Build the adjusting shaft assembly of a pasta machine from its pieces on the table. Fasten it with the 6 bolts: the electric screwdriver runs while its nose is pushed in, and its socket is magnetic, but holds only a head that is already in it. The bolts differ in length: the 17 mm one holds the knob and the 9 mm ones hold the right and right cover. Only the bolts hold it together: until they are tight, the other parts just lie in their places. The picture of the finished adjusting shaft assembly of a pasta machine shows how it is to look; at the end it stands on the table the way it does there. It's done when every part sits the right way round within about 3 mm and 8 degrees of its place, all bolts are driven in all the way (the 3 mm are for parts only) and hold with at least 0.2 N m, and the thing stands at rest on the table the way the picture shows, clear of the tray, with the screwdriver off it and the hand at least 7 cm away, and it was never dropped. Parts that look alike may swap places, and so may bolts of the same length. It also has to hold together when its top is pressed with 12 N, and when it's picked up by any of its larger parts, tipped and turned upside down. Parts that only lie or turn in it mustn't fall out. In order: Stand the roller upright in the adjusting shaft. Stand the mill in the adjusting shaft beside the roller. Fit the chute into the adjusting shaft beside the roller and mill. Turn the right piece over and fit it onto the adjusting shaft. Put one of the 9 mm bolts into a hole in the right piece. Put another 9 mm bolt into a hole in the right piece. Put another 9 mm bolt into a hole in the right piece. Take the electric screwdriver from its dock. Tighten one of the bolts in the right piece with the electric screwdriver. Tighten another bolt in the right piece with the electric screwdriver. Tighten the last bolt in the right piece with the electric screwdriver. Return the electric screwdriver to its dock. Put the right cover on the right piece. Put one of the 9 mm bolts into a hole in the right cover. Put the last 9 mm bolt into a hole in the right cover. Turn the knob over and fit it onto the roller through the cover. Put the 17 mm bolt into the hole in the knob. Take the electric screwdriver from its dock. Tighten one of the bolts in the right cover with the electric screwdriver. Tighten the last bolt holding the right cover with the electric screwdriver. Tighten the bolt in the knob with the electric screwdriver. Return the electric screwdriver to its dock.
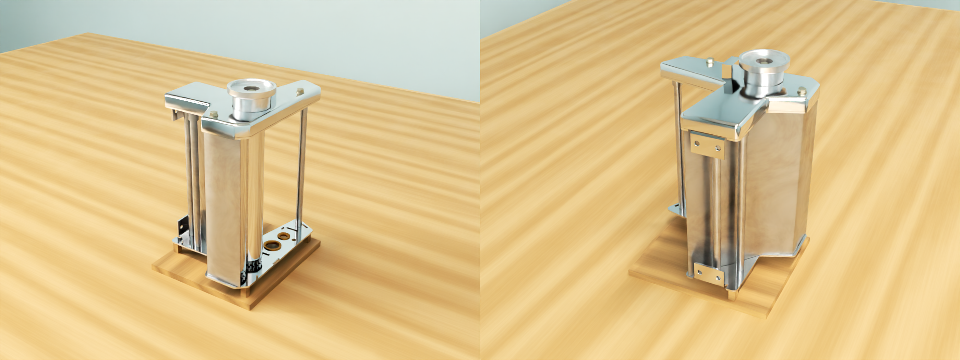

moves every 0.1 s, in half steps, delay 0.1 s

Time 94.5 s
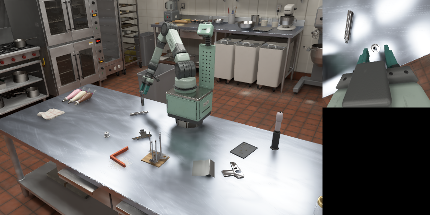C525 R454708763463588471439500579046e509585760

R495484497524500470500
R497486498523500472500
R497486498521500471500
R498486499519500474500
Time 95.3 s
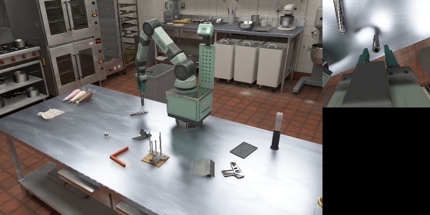C525 R453702763498600499439500580046e481575728

R500500500501500498500
hold
hold
hold
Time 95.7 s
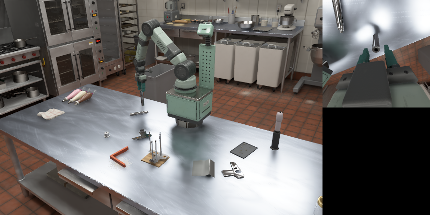C525 R453702763500600500439500580046e480575727

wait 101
R500504500
R500508500
R500514500
R500518500
R501522498
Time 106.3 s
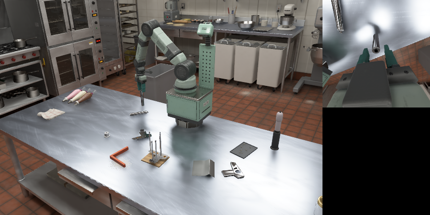C525 R453704763500600500439500580046e479576727

R501522498
R500516500
R500510500
R500506500
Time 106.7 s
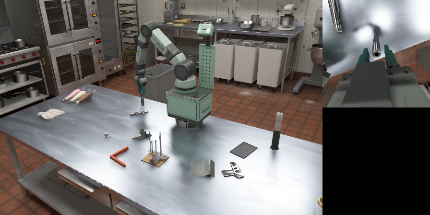C525 R453708763500600500439500580046e478579729

hold
hold
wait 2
R500500500500500500460
R500500500500500500460
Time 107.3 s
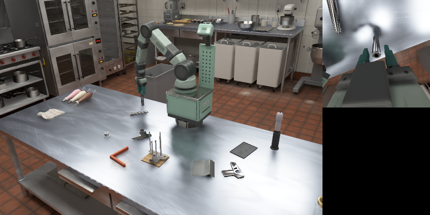C525 R453709763500600500439500580046e478579730

R500500500500500500460
R500500500500500500471
hold
hold
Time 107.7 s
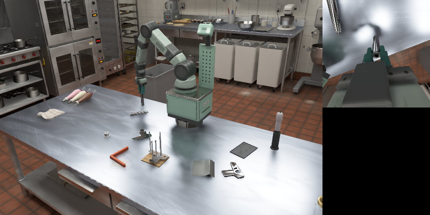C525 R453709763500600500439500580024e478579730

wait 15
R498496499
R499486497
R496474491498500499500
R489460475496502500500
R478452458496504500500
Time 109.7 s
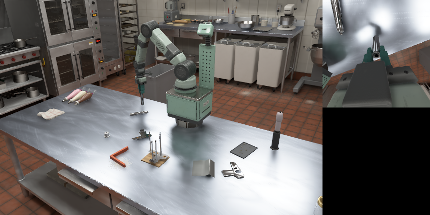C525 R453705761500600499440501580024e478577728

R470452436494504499500
R462458421492504498500
R457464413492506498500
R454468407493506496500
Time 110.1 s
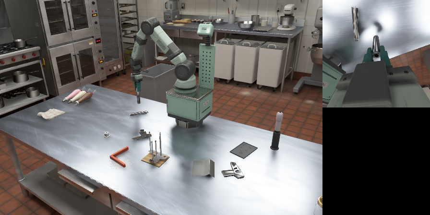C525 R446696746501600494442505582024e480571718

R455472405496504495500
R459474407496504495500
R463474400496504495500e495492437
R471478402498504496500
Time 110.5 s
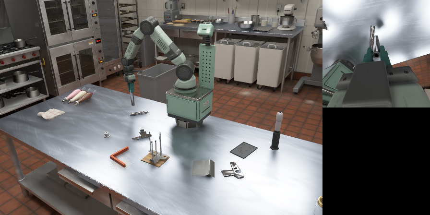C525 R436690725505599491446510583024e478569706

R474480400499504497500
R480478399499504497500
R487478398499502497500
R493480395500502496500
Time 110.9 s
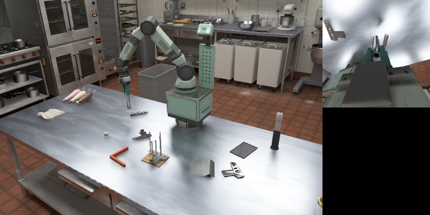C525 R432685703507599490448512585024e479567693

R498482395500504496500
R503482394499504497500
R508482397501504498500
R515482393502502497500
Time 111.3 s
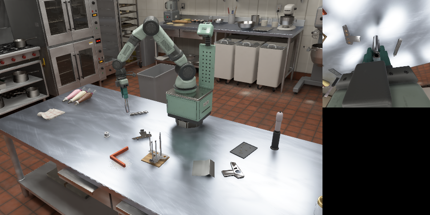C525 R432682680509599490451513586024e482565681

R518482395502502497500
R524482401501504498500
R531482398501504498500
R538482402504504498500
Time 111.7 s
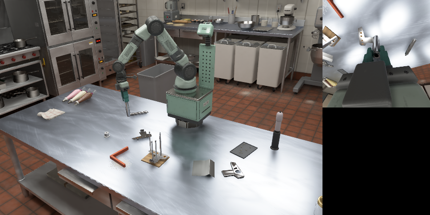C525 R437678657511599492453512588024e487564671

R542482406
R547482409503504499500
R552480412503504499500
R557480417503504499500
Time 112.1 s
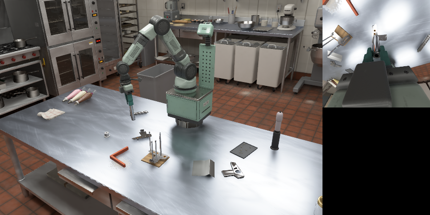C525 R446675636511599495456510589024e495562663

R561478417503506499500
R565476419504506500500
R570474422503506502500
R570474430503506502500
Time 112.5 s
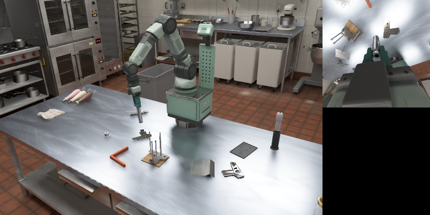C525 R460670619511599497460507591024e504560658

R576470431505508503500
R578470432504508505500
R576470435503508506500
R570470434501510505500
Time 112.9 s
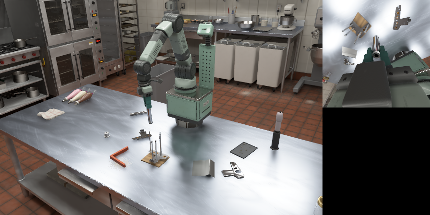C525 R477664604507600500465502594024e514558655

R556472426500512507500
R542476423500510507500
R528486426499508506500
R517498438500506504500
